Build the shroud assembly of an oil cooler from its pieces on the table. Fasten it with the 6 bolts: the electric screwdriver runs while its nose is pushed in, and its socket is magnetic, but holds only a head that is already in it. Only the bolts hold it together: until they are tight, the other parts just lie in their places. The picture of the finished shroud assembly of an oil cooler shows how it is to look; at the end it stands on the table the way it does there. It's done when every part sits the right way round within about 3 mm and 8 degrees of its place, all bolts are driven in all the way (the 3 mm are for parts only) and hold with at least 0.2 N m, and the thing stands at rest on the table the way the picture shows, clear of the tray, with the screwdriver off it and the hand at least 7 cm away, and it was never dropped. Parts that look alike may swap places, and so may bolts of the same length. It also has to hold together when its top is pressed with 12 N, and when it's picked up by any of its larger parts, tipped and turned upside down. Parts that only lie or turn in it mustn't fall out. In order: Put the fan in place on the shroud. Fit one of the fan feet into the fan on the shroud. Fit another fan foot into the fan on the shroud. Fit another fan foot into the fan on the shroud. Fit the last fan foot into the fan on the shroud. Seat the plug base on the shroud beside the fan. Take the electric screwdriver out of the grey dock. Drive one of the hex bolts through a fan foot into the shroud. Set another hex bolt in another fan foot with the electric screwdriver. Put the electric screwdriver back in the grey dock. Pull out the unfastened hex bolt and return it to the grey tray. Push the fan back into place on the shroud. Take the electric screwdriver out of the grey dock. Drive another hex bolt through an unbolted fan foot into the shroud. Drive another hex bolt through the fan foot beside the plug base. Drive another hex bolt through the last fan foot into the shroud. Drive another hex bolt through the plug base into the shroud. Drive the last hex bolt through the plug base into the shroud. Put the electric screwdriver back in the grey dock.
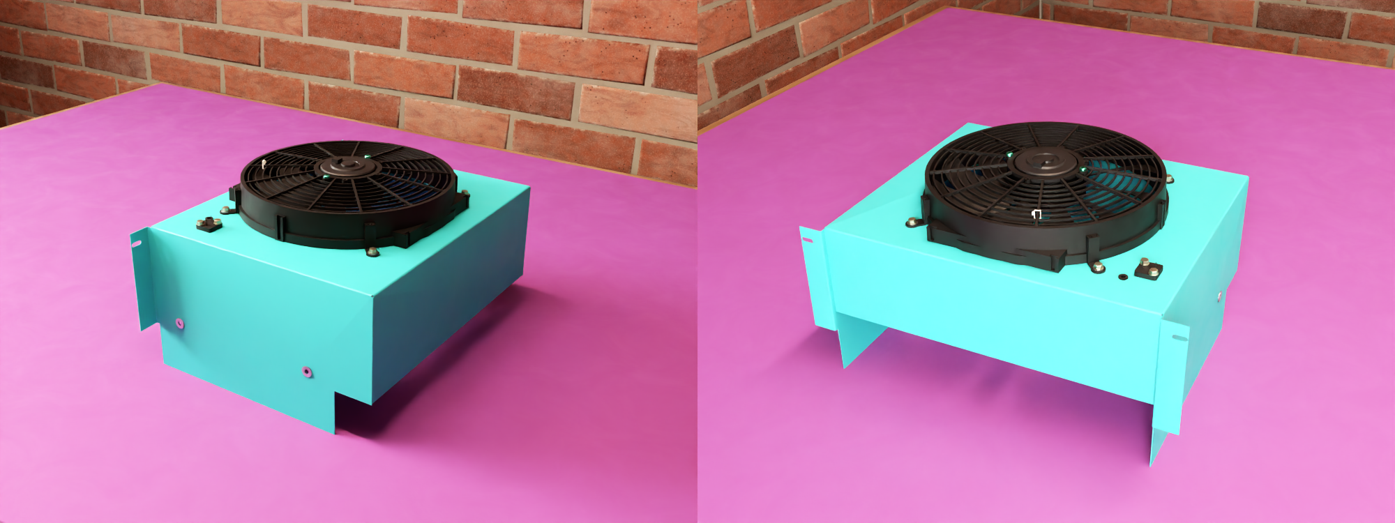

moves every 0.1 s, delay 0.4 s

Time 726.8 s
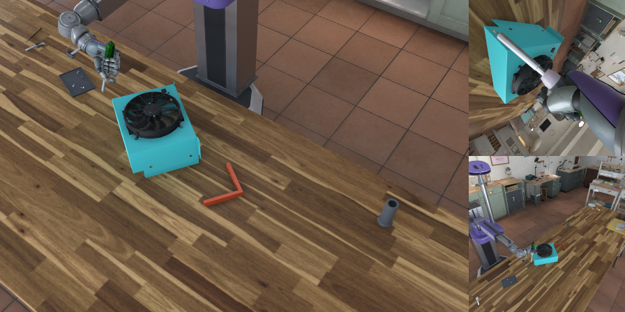C550 R400767551526522406588534532000t535564603i519532575m506529574r492527569l481529564e378742609

hold
R501499501500500498500
hold
hold
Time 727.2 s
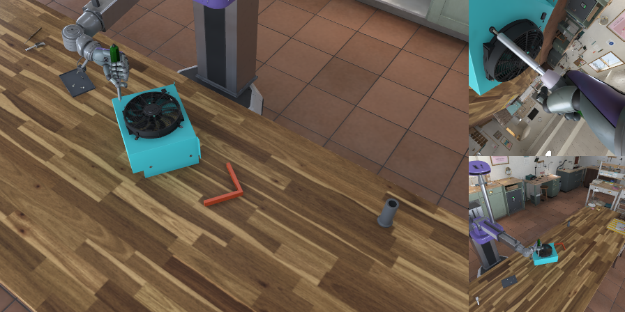C550 R409761540532511406593516533000t535564603i519532575m506529574r492527569l481529564e381747599

hold
hold
Rl502501492
hold
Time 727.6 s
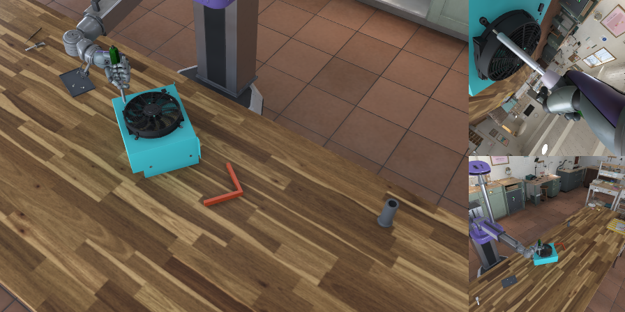C550 R410761539532510406593512533000t535564603i519532575m506529574r492527569l481529564e381748599

hold
hold
hold
hold
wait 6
